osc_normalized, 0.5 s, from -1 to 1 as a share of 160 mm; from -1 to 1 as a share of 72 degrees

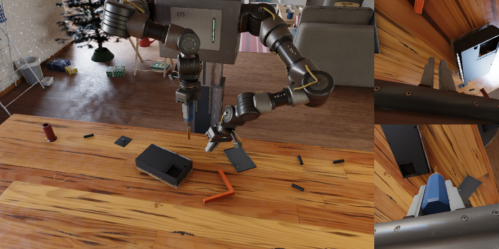R 402 42 277, 0 0 -100, -97 26 0, 34. L 405 133 103, 4 -43 -90, 62 -70 36, 10. Base. Camera 1225 274 892, -75 -22 -62, -27 96 -2

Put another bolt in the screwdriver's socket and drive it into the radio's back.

[0.000, 0.000, 0.000, 0.000, 0.000, 0.000, 1.00, -0.103, 0.273, -0.036, 0.136, 0.189, 0.521, 0.82, 0.000, 0.000, 0.000]
